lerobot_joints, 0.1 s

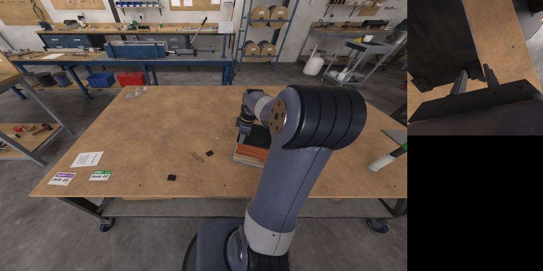R joints 5 26 84 0 70 -77, 496 -41 198, -1 0 -100, -95 31 1, 40. Torso joints 430. Base. Head 0 45. Camera 22 153 698, 70 0 -71, 0 -100 0
{"j1.pos": 5.4, "j2.pos": 26.0, "j3.pos": 84.1, "j4.pos": -0.1, "j5.pos": 70.1, "j6.pos": -77.5, "grip.pos": 36, "t1.pos": 430.0, "forward.pos": 0.0, "left.pos": 0.0, "turn_left.pos": 0.0, "pan.pos": 0.0, "tilt.pos": 45.4}

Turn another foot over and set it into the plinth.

{"j1.pos": 5.2, "j2.pos": 25.4, "j3.pos": 83.0, "j4.pos": -0.1, "j5.pos": 71.7, "j6.pos": -77.3, "grip.pos": 36, "t1.pos": 430.0, "forward.pos": 0.0, "left.pos": -0.2, "turn_left.pos": 0.0, "pan.pos": 0.0, "tilt.pos": 45.4}
